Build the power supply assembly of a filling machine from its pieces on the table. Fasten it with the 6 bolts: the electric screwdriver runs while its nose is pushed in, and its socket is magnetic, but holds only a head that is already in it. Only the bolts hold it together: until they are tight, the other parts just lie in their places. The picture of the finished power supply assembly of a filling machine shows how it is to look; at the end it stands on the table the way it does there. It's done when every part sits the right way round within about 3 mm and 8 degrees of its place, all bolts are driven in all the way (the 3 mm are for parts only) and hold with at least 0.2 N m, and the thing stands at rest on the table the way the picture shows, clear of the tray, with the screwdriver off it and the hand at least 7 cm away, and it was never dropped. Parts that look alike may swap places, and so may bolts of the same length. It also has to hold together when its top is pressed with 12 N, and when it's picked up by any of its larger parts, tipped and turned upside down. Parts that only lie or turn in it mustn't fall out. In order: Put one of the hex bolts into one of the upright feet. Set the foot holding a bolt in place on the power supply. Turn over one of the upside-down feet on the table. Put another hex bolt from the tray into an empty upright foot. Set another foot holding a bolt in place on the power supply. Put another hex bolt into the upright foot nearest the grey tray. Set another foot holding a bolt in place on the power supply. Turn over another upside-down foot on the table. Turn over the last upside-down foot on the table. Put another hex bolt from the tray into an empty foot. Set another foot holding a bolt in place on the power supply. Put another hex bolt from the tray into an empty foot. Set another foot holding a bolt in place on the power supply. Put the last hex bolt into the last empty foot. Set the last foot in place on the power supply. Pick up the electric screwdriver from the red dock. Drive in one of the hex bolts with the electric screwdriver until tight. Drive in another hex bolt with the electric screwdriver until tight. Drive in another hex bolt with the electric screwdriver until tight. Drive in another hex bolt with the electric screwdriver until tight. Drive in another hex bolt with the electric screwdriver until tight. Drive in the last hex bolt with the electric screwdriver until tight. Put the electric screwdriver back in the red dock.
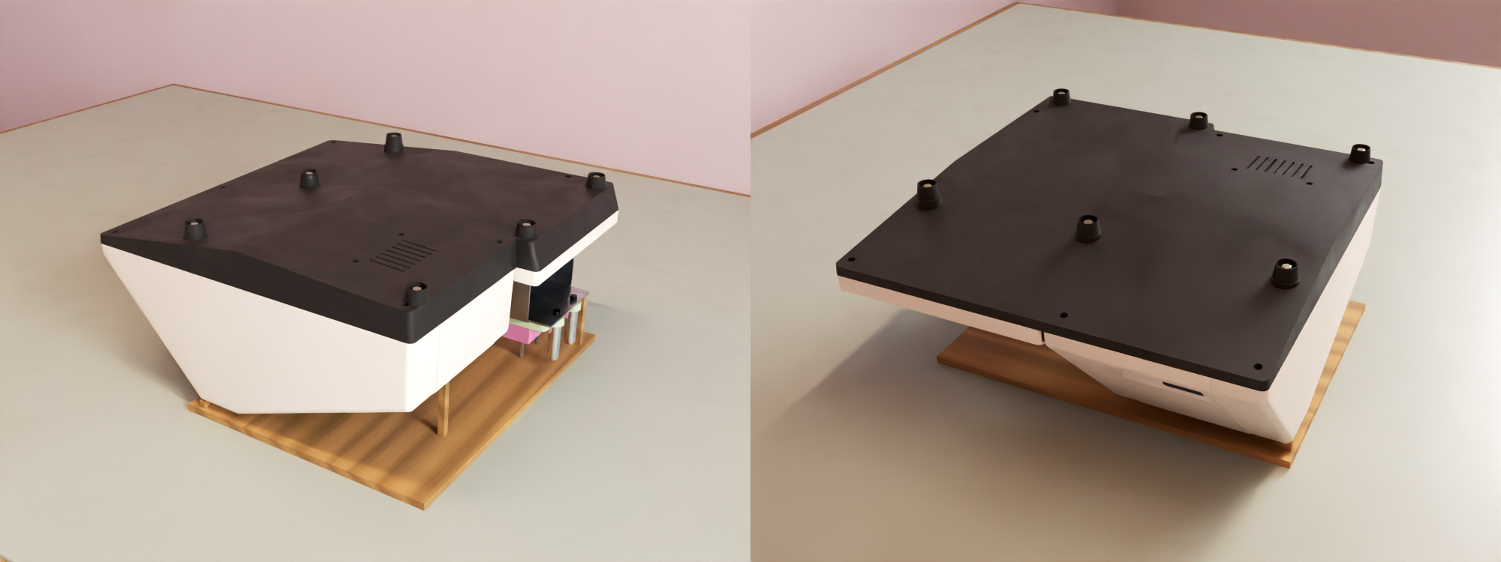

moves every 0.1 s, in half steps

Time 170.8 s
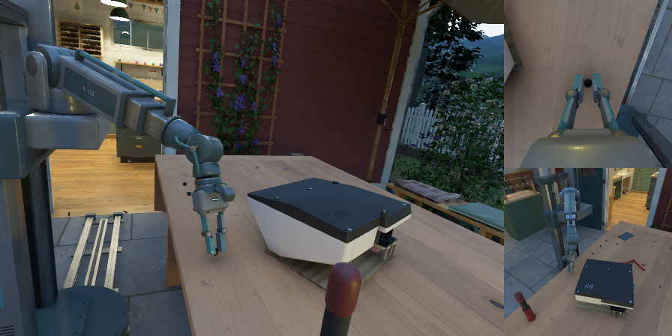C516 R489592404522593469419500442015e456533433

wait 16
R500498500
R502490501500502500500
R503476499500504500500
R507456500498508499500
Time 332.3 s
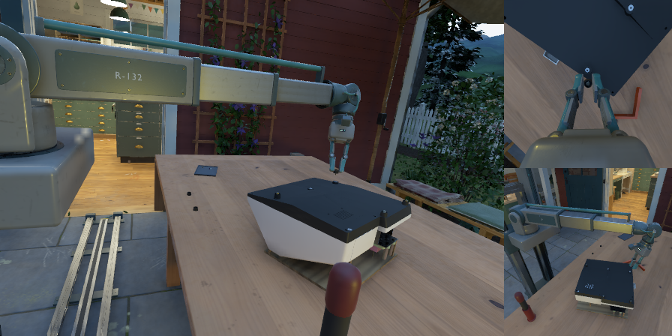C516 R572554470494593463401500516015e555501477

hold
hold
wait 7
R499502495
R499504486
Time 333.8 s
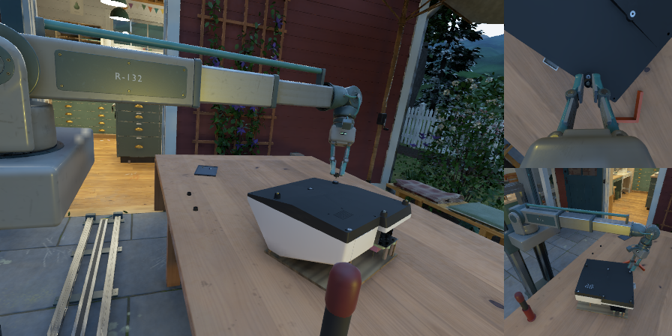C516 R572556467494593463401500517015e555503474

R498510487
R500508493
R499506497
hold
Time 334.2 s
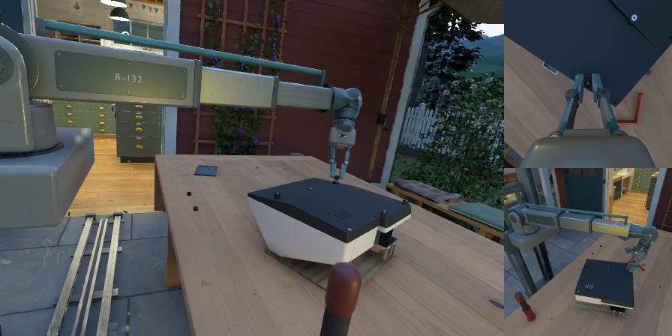C516 R572557465494593463401500517015e555504472

hold
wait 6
R500502500
R500504500
R500508500
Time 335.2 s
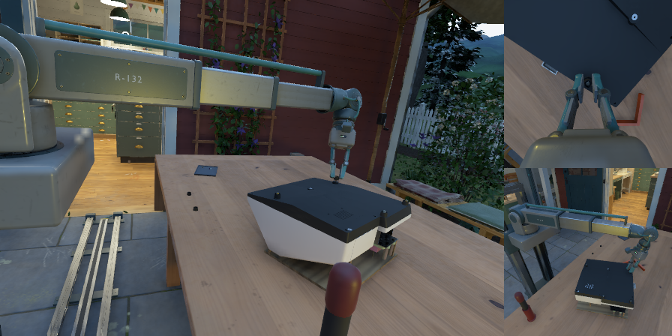C516 R572558465494593463401500517015e555505473

R500508500
R500508500
hold
hold
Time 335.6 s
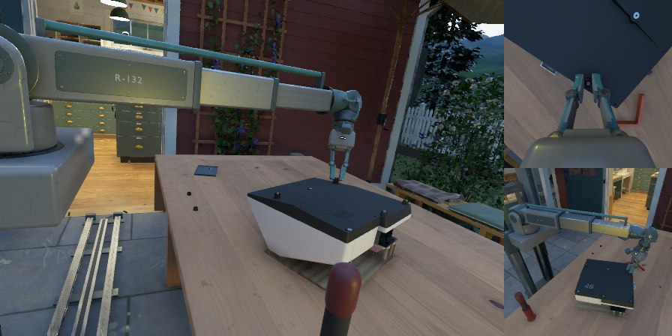C516 R572559465494593463401500517015e555506473

R498502499
hold
R497500501
R496500502
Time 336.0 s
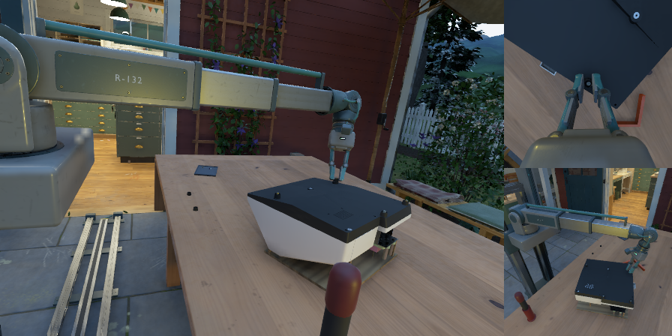C516 R571559465494593463401500517015e555506472

hold
hold
hold
hold
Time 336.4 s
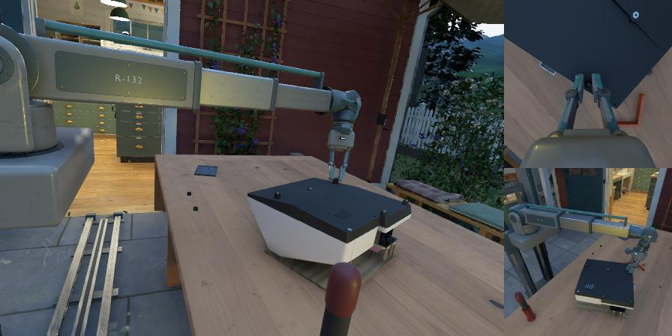C516 R571559465494593463401500517015e554506473

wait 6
R501500498
R503500499
hold
hold
R503502499
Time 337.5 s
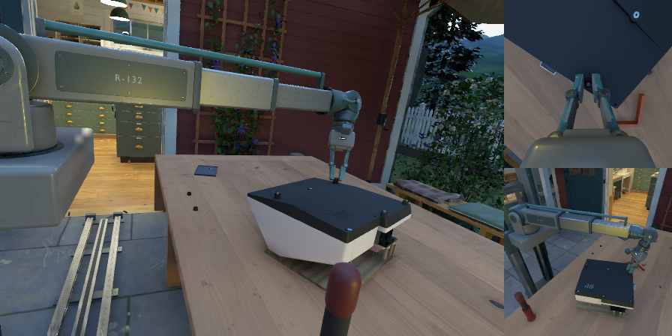C516 R571559465494593463401500517015e555506473

hold
hold
R500502500
hold
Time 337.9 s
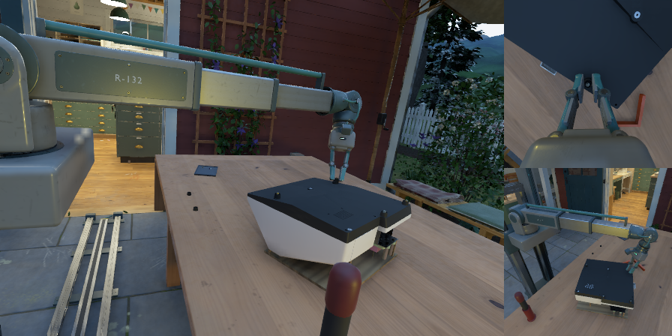C516 R572559465494593463401500517015e555506472

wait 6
R500502500500500500514
R500502500500500500509
hold
hold
